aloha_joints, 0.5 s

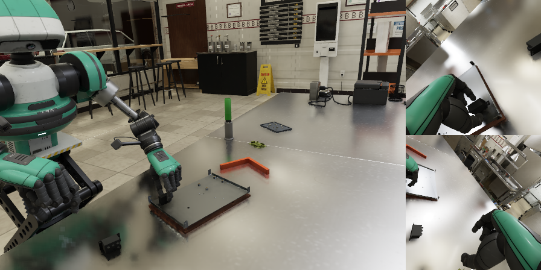R joints 104 74 -95 107 93 -43 -3, 559 -251 192, 14 9 -99, 81 57 17, 30, tips 16 15 125, 15 77 125, 6 44 74, -10 40 66, -22 39 59. L joints 38 31 -42 112 23 -75 32, 524 79 38, 3 -2 -100, -96 29 -3, 16, tips 15 -25 125, 15 -69 125, 6 -44 74, -10 -40 66, -22 -39 59. Torso joints 208. Base. Camera 1054 -490 484, -52 79 -32, 84 54 -6
[0.661, 0.540, -0.729, 1.946, 0.406, -1.315, 0.559, 0.17, 0.015, -0.025, 0.125, 0.015, -0.069, 0.125, 0.006, -0.044, 0.074, -0.010, -0.040, 0.066, -0.022, -0.039, 0.059, 1.818, 1.300, -1.649, 1.876, 1.626, -0.748, -0.050, 0.31, 0.016, 0.015, 0.125, 0.015, 0.077, 0.125, 0.006, 0.044, 0.074, -0.010, 0.040, 0.066, -0.022, 0.039, 0.059, 0.208, 0.000, 0.000, 0.000]

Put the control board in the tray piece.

[0.722, 0.534, -0.693, 2.003, 0.461, -1.427, 0.555, 0.17, 0.015, -0.025, 0.125, 0.014, -0.068, 0.125, 0.007, -0.043, 0.074, -0.010, -0.040, 0.066, -0.021, -0.039, 0.059, 1.818, 1.300, -1.649, 1.876, 1.626, -0.748, -0.050, 0.31, 0.016, 0.015, 0.125, 0.015, 0.077, 0.125, 0.006, 0.044, 0.074, -0.010, 0.040, 0.066, -0.022, 0.039, 0.059, 0.208, 0.000, 0.000, 0.000]
